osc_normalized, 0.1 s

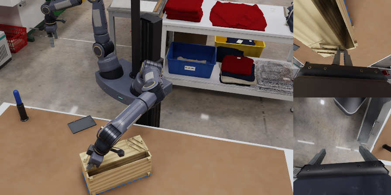R 235 -487 312, 0 0 -100, 71 71 0, 110. L 677 374 168, 28 -38 -89, 81 58 1, 11. Base. Camera 1134 1082 1186, -60 -51 -62, -66 75 2

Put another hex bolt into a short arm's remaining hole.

[0.015, 0.058, 0.001, 0.009, 0.011, -0.001, -0.27, -0.003, -0.007, 0.036, 0.011, -0.005, -0.027, 0.80, 0.000, 0.000, 0.000]
